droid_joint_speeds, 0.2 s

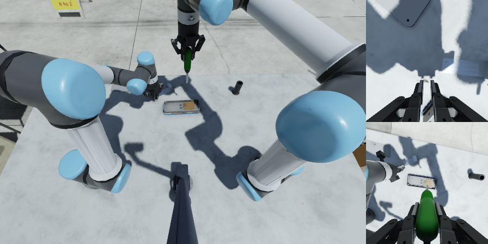R joints 30 8 79 86 90 19, 471 -32 366, 0 -1 -100, 19 -98 0, 31. L joints 16 17 119 136 90 -128, 498 156 46, 0 0 -100, 59 -81 0, 14. Camera -96 -1 845, 46 -1 -89, -2 -100 0

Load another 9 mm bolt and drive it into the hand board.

[0.00, 0.00, 0.00, 0.00, 0.00, 0.00, 0.75, 0.03, -0.01, 0.01, 0.03, 0.01, 1.41, 0.84]
